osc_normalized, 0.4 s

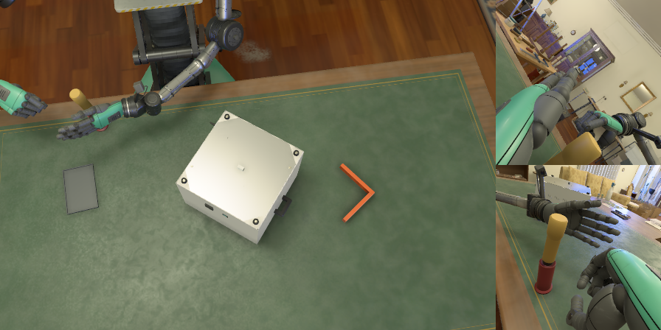R 373 -370 146, -10 45 -89, 73 64 24, 2, tips 18 34 106, 18 60 108, 6 43 74, -10 40 66, -21 39 60. L 415 -260 200, -51 -85 13, -86 50 -8, 30, tips 55 -104 74, 27 -144 97, 4 -154 102, -17 -144 98, -40 -123 85. Base. Camera 1094 150 1296, -36 5 -93, 14 99 0

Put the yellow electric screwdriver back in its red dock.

done
